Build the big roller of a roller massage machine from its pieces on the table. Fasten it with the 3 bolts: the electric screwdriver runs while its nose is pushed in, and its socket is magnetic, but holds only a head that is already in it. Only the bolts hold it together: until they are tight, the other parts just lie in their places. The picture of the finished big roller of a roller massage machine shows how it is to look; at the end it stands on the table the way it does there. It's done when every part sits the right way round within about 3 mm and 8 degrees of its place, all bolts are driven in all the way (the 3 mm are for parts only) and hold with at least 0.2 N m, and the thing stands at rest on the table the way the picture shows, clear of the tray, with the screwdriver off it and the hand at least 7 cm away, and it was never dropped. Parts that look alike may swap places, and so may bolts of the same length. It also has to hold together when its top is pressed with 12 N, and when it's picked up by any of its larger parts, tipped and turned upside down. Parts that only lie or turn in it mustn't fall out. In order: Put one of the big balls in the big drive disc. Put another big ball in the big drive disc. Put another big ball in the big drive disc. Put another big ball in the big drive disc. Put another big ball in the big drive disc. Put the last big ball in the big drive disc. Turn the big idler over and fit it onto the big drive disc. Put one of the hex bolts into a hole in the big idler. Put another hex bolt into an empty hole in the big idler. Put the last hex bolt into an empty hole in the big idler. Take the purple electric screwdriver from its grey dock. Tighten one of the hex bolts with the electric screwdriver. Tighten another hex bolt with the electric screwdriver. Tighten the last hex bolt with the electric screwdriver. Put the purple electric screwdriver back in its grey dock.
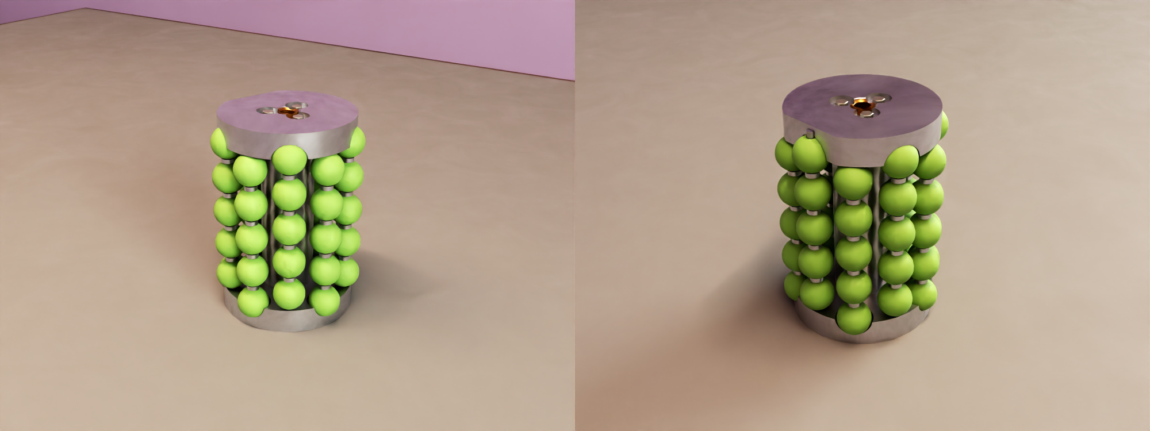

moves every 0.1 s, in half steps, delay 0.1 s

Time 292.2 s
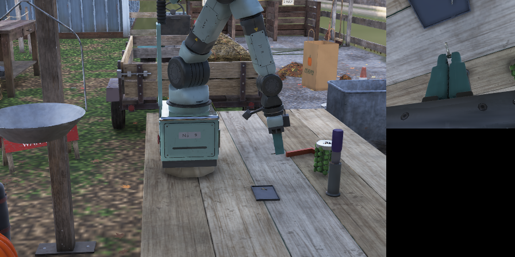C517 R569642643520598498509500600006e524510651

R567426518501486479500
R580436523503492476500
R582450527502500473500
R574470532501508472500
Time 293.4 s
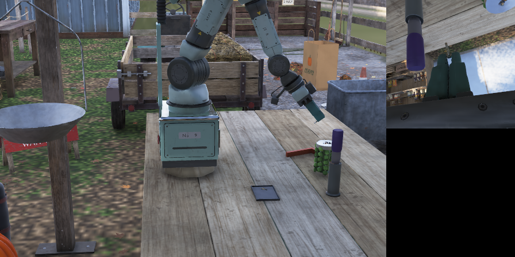C517 R605620661565576490518498598006e529503675

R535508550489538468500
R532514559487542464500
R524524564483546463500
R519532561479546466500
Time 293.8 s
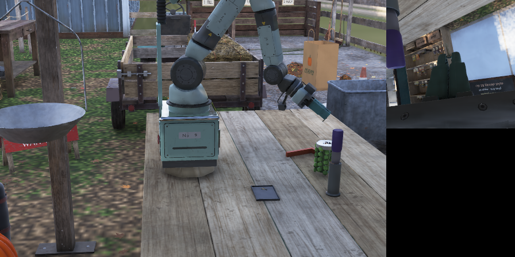C517 R613621672576556466543497590006e545510690

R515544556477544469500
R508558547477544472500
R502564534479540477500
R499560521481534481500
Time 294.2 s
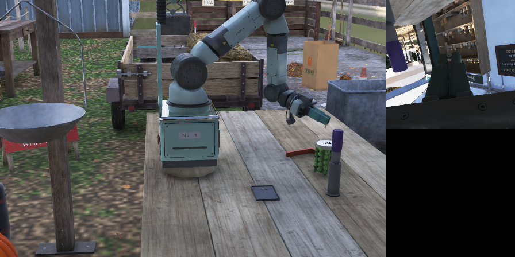C517 R616630684569530434570497571006e565532713

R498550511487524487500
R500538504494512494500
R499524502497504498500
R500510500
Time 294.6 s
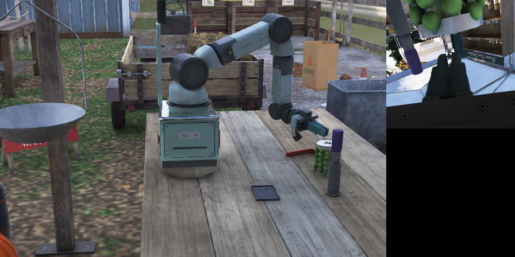C517 R616641687557516419582496557006e573551723

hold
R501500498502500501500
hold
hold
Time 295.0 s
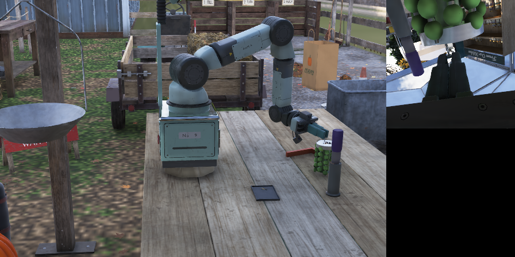C517 R616642687557516419582496557006e573553723

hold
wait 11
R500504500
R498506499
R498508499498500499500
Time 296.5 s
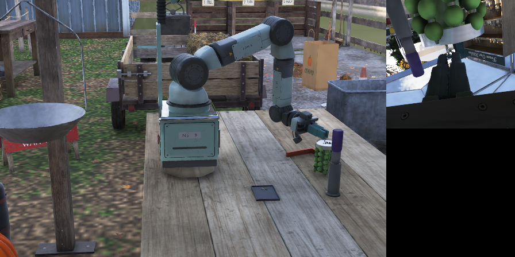C517 R616643687557516419582496557006e573553723

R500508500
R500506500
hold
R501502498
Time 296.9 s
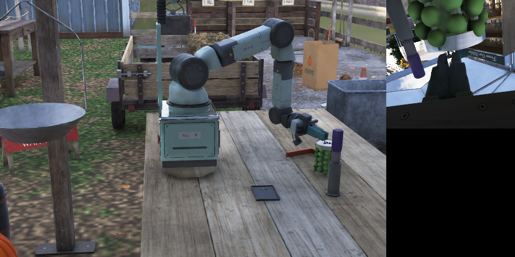C517 R616644687557515419582497557006e574555724

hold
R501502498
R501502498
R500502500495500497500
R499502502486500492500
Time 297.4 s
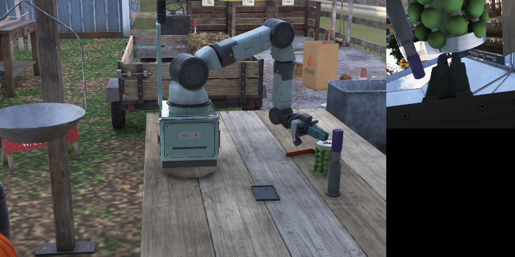C517 R616645686557515419582496557006e574555724

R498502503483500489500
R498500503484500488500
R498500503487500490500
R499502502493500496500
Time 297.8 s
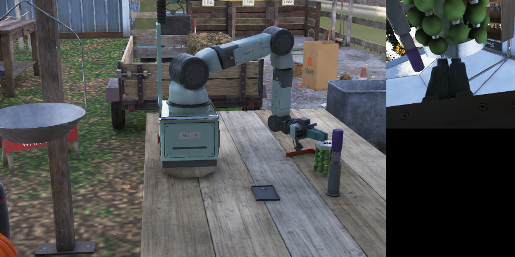C517 R616645687557501418582496557006e575563728

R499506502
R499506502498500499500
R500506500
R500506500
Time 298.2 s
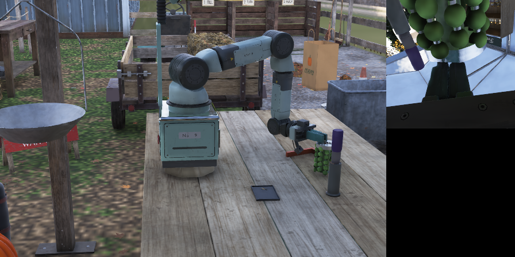C517 R616646687557498418582497557006e575566730

R500504500
hold
hold
hold
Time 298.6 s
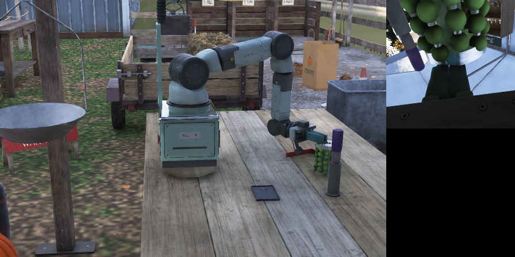C517 R616647687557498418582497557006e575567730

hold
hold
hold
hold
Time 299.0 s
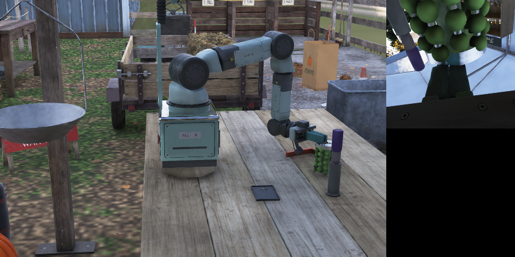C517 R616647687557498418582497557006e575567730

hold
hold
hold
hold
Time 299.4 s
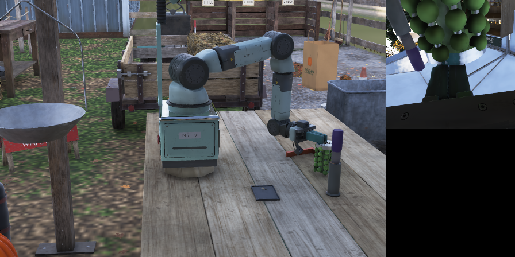C517 R616647687557498418582497557006e575567730

hold
hold
hold
hold
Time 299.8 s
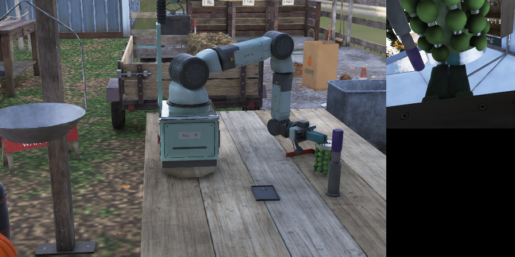C517 R616647687557498418582497557006e575567730

hold
hold
hold
hold
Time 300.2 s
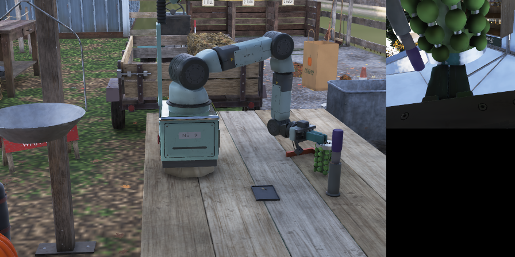C517 R616647687557498418582497557006e575567730

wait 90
R500500500500500500505
hold
hold
hold
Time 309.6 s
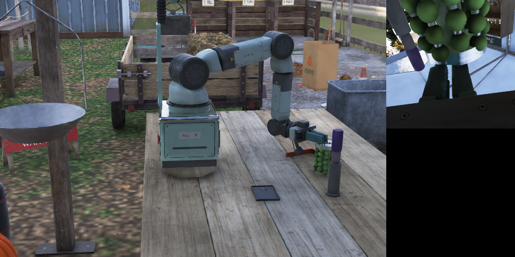C517 R616647687557498418582497557011e575567730

hold
R500488500
R500474500502500501509
R499458497507500504500
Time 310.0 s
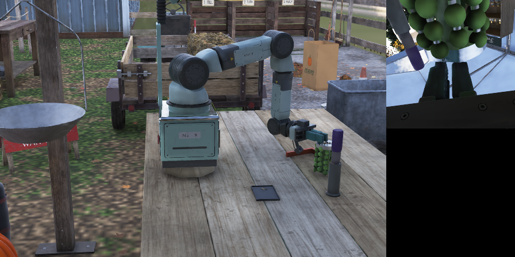C517 R616645687557498418582497557011e575566730

R500444493513500510500
R500432481523498516500
R499426467531496522500
R497436449534494525500
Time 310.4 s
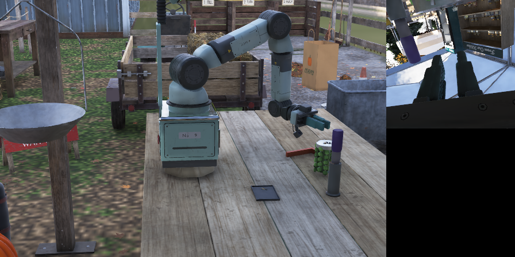C517 R615632684558514420581497558020e571547724

R496448434535490527500
R493462423537486528500
R490474417536482529500
R484480415535476531500
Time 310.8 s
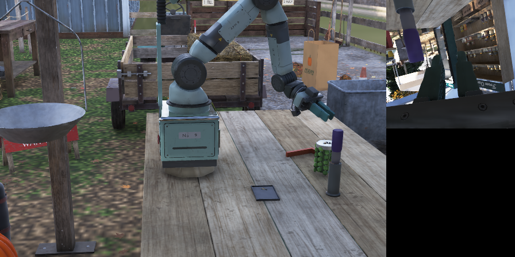C517 R614621669558546433576497564020e557520704

R477486423532472532500
R465492427527466533500
R455496432527458533500
R452500449522456530500
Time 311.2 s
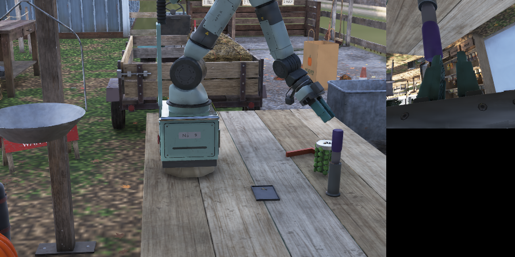C517 R610619654557569456563498578020e538506686

R453504466513460525500
R454506472510460522500
R452504475507458523500
R449502480505456522500
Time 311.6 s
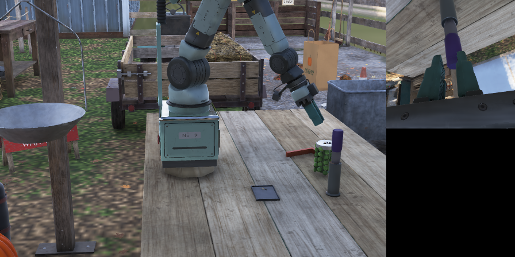C517 R598619644550585484532499595020e525502670

R448506489505452519500e452506445
R443512493502444520500
R442520502500436519500
R443526509497434517500
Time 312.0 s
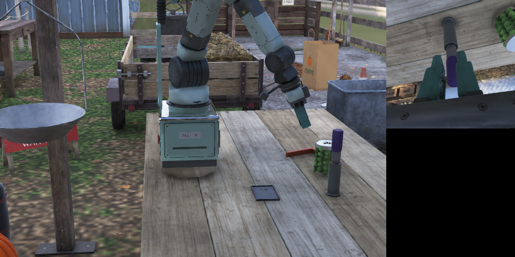C517 R586621642538592503493500600020e515503658

R445528513495434516500
R447530517494434513500
R451530519494434510500
R452532520492432509500
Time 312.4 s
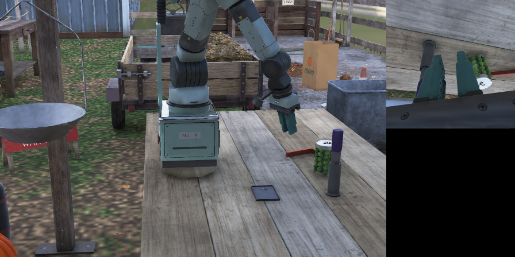C517 R574627645523596515445501584020e511506650

R456534518493432507500
R462538516494434506500
R464540516493434503500
R467542512493432503500
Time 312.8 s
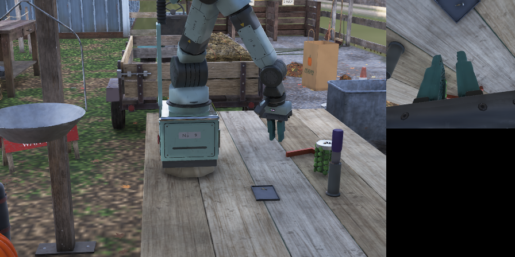C517 R564635649510598518411501546020e512510645

R469546509494432501500
R474546508494434501500
R477548507494432501500
R481548505497432501500
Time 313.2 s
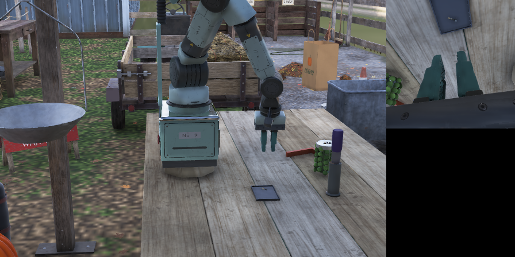C517 R558645651500599516400501495020e517515639

R483550501498432499500
R487552499498432499500
R488552500498432499500
R489552498498434499500
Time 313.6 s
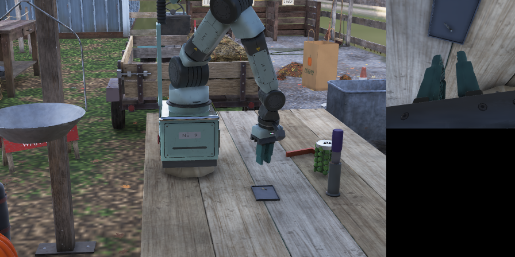C517 R555657651492599513416501445020e525523634

R490554496498436499500
R493550496498444499500
R497544498498456499500
R498536499499474502500
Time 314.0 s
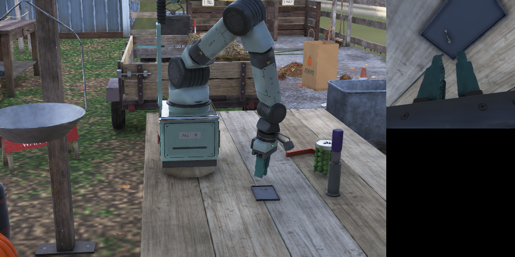C517 R553668650488599508449501414020e535532632

R498524499499490502500
R498512499
hold
hold
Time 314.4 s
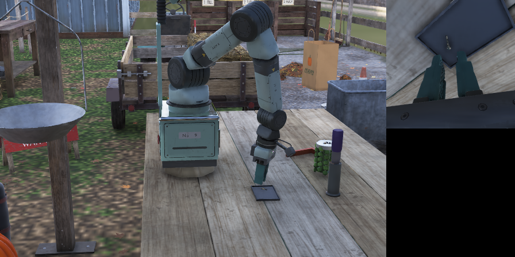C517 R553673650487599506456500410020e540537632

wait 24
R500500500500500500496
R500504500
R500510500500502500496
R499512502
R499512502500502500500
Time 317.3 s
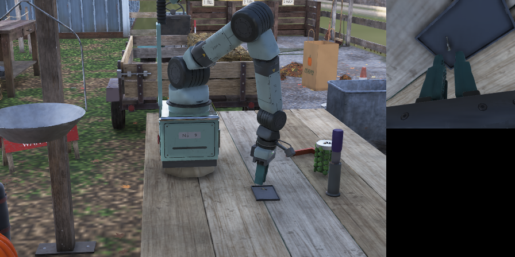C517 R553674650487599506456500410016e541537632

R502510501
R502510501
R500510500500500500503
R498510499e504508498
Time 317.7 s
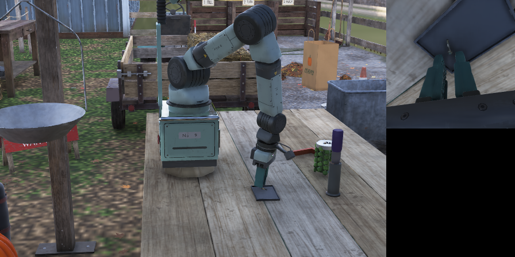C517 R553676650487599506455500411016e543539632

R498508499500500500495
R501506498
R503506499
R500504500
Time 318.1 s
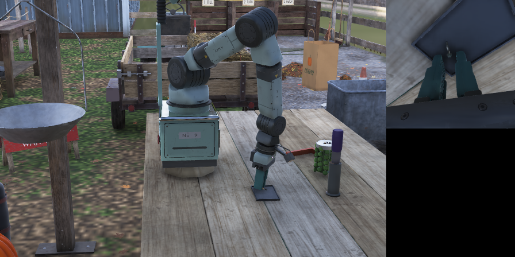C517 R553678650487599507455500411014e544541632

R500504500
R500504500
R500500500
hold
hold
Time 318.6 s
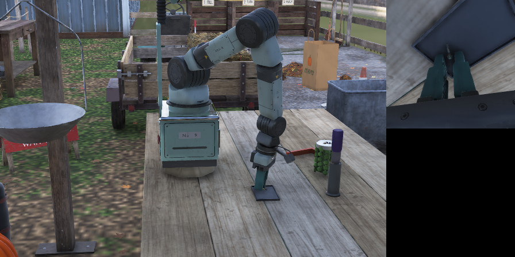C517 R553678650487599507455500411014e544542632

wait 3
R500500500500500500496
hold
R500500500498500499496
R500500500498500499497
hold
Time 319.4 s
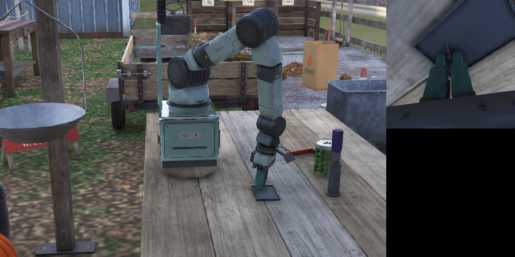C517 R553678650488599506455500411010e545541632

R500500500500500500497
hold
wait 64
R500498500
R500486500500502500500
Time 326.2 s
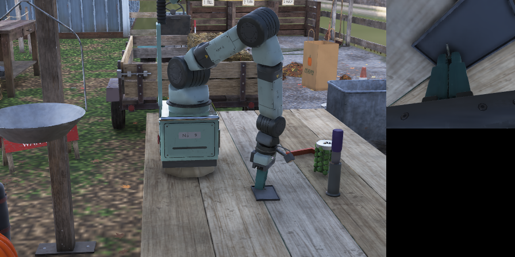C517 R553678650488599506455500411006e545541633

R502470501500508500500
R504456505502526501500
R506446509502546501500
R510440514500560500500
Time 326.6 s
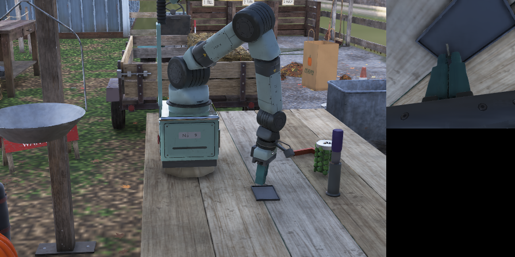C517 R553673651488599507447500415006e541536633

R512440515500566500500
R516442512502566501500
R520444510503566502500
R523446509503568502500
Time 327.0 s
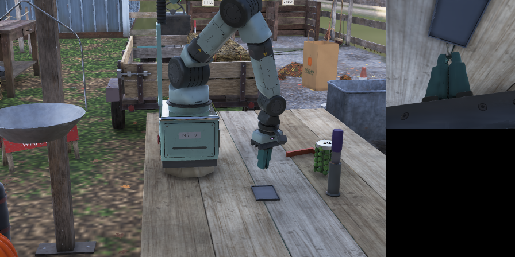C517 R556659653493599512413500450006e531525636

R524446507503568502500
R525448509504566500500
R528448508504568500500
R529448506506568499500
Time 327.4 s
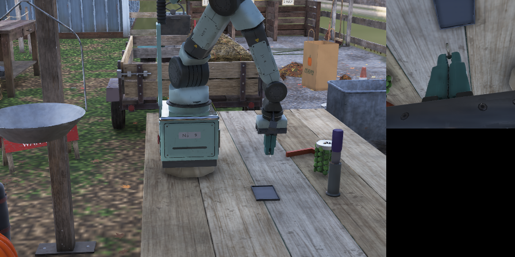C517 R561647655499599517400500499006e523517640

R531450507506566499500
R534450507507566497500
R537452509508566495500
R540456511507566493500
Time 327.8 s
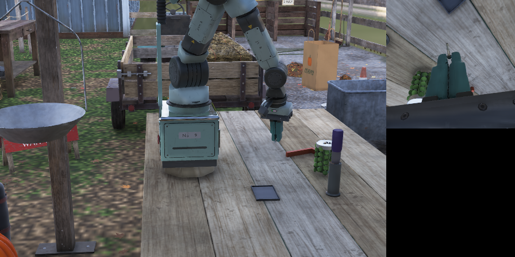C517 R568636657510598518413500549006e518510647

R543460510508566491500
R544462513507566488500
R547464515506566487500
R548470518505564484500
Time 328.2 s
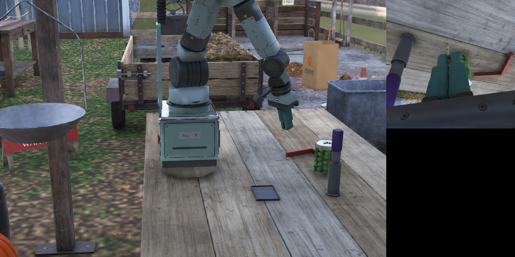C517 R577626660525596515448500585006e515504656

R547478519504562482500
R547486522502560478500
R548492525500558477500
R547494527497554475500e540496565
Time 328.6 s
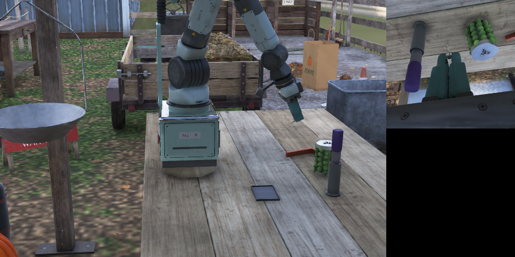C517 R588621664542591502494501600006e518500668

R548494529493552472500
R548494532490554470500
R554494538485556467500e569522552
R555500544479554466500
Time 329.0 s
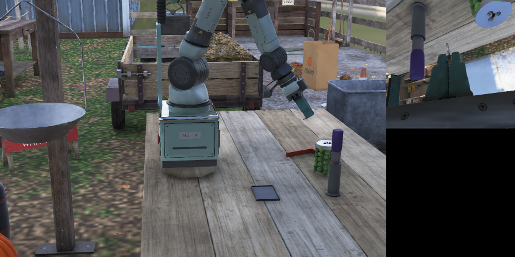C517 R598620671556580478535502594006e528501682

R557508549473550464500
R557516552470546465500
R555528552468540468500
R548544551464536471500
